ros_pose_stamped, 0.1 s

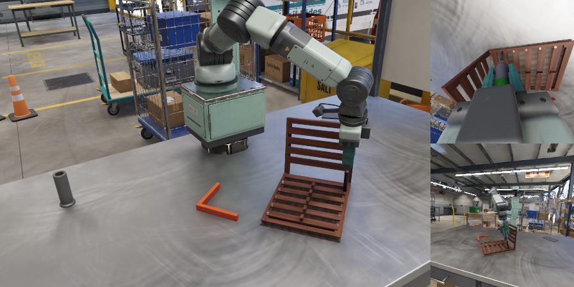R 536 93 156, -14 19 -97, 61 -76 -24, 30. Camera 1164 -625 656, -80 40 -44, 47 88 -6
pose: {position: {x: 0.5362, y: 0.0927, z: 0.1559}, orientation: {x: -0.937, y: -0.328, z: 0.034, w: 0.114}}
gripper: {position: 0.0295}

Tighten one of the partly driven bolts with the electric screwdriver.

pose: {position: {x: 0.5482, y: 0.0765, z: 0.1493}, orientation: {x: -0.928, y: -0.324, z: 0.054, w: 0.175}}
gripper: {position: 0.0000}
